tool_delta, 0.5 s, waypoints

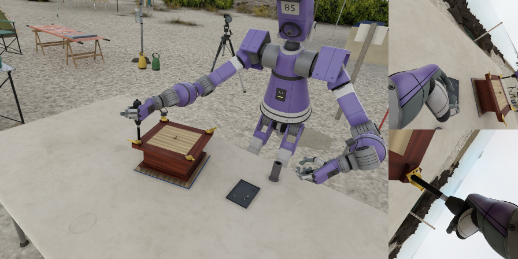R -264 484 952, -99 10 -2, 3 8 -100, 0, tips 12 50 118, 20 32 117, 7 41 73, -10 38 70. L 433 561 773, -64 28 72, 52 -53 67, 3, tips 18 -34 106, 18 -60 108, 6 -43 74, -10 -40 66. Base. Camera 763, 4 49 87, 100 -7 0

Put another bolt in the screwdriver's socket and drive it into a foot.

R500497501500499500500t517519489i502491495m500500497r500501494 L501500500t500500500i499499501m500500500r500500500 B500500500
